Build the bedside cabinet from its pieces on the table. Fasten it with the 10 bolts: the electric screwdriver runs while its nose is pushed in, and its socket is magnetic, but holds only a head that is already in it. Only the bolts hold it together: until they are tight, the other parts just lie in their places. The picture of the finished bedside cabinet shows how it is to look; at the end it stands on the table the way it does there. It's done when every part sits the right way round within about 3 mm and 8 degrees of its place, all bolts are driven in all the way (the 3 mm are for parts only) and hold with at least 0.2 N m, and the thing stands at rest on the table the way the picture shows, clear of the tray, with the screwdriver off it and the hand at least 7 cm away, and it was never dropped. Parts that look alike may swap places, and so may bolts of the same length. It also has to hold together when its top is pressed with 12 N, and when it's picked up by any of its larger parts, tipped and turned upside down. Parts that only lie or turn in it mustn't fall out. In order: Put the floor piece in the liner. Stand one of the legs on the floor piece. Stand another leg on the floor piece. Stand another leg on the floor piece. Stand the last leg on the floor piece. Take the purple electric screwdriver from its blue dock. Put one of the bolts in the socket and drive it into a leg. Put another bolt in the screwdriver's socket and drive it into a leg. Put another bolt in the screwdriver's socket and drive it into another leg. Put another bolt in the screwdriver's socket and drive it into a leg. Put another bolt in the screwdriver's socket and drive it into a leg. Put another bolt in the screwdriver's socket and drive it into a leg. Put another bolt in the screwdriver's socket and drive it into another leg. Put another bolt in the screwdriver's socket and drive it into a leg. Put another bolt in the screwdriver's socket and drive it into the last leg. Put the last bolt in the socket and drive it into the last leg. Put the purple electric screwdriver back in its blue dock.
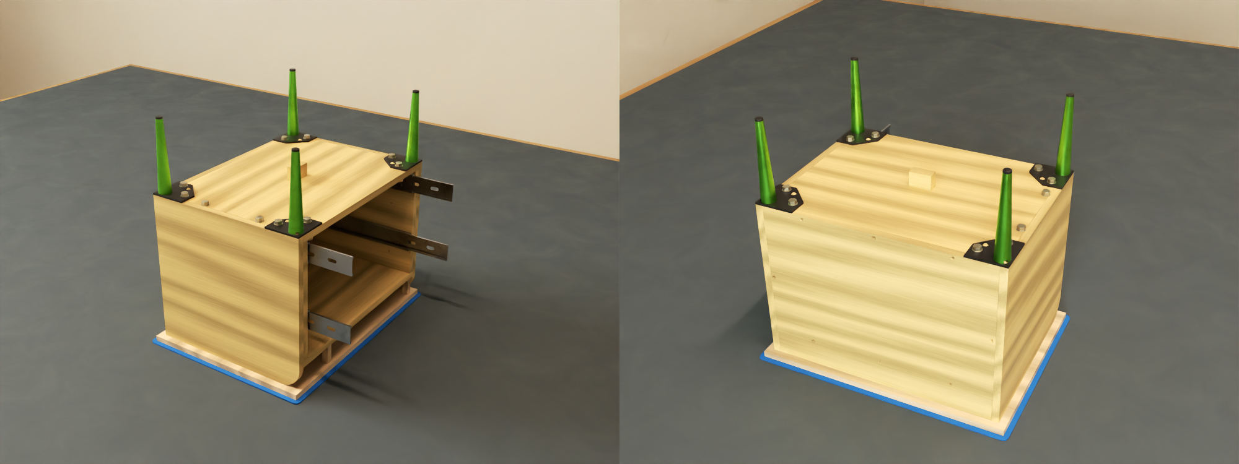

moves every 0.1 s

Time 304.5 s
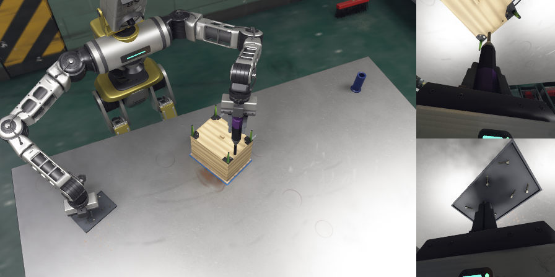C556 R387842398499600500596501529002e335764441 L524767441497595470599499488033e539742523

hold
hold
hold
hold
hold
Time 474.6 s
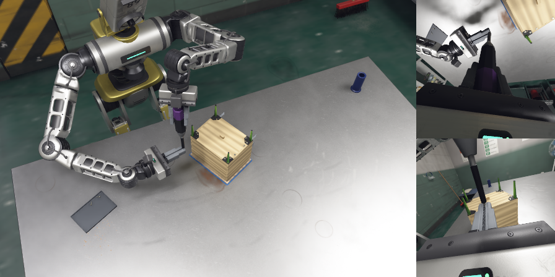C556 R478793441585501553553501415002e364787437 L477751438497595470599499487033e520730504

R500493501
hold
hold
hold
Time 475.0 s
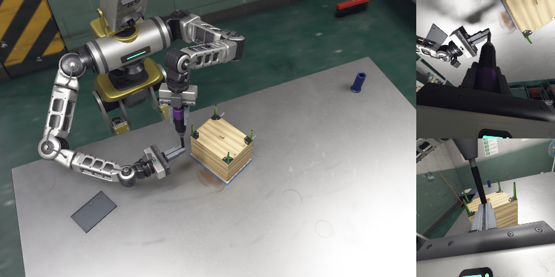C556 R478792441585501552552501415003e364786437 L477751438497595470599499488033e520730504

R501499500
R500502500
R500504500
hold
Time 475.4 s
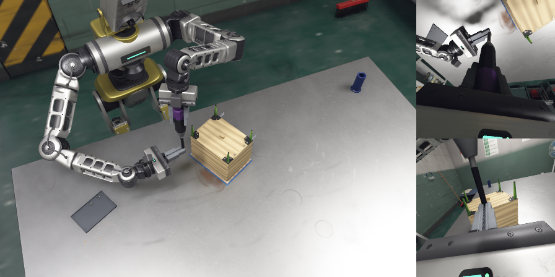C556 R478793441585501553553500415002e364787438 L477751438497595470599499488033e520730504

hold
hold
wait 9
R500500500500500500514
R500500500500500500510
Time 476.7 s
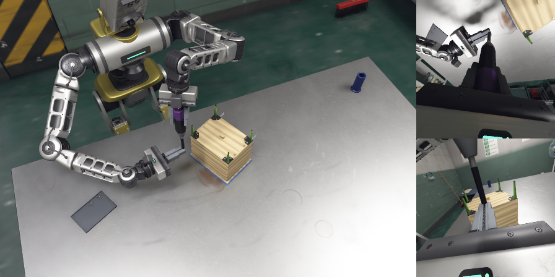C556 R478793441585501553553500415004e364787438 L477751438497595470599499487033e520731504

hold
hold
hold
hold
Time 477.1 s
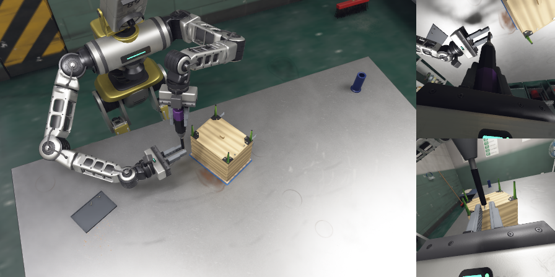C556 R478793441585501553553500415015e364787438 L476752438497595470599499487033e520731504

hold
hold
R498501500
R495504498
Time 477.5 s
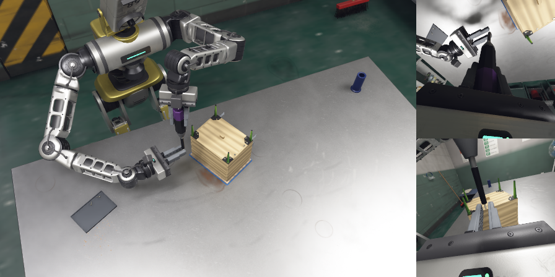C556 R477793441585501553553501415012e364787438 L477752438497595470599499487033e520731504

R489506494501500501500 L500495501
R481506489502501505500 L500486501
R476506488503501509500 L502483507
R478507491505501513500 L509492520e514492517
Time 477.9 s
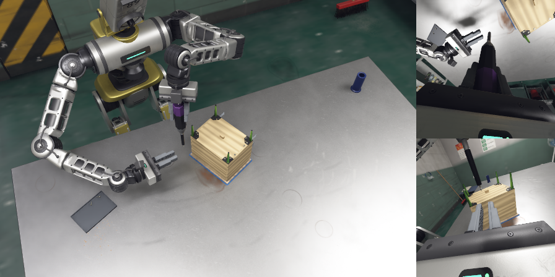C556 R469796436585507552551509414012e358785438 L477747440497595470599499487033e520729504

R482508495506502516500 L516502532e526494529
R484508496506502517500 L519507538
R482508495506502517503 L517510538
R481509495506503517500 L516513534
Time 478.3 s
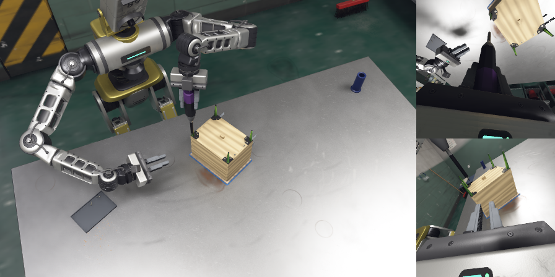C556 R461800434583524550543530415015e351777437 L485751456497595469599499487033e532730517

R481509495506504517496 L513516526
R481509495506504516500 L506520514
R480509494506505516500 L501521504
R479509493506505517500 L500514500500500500500
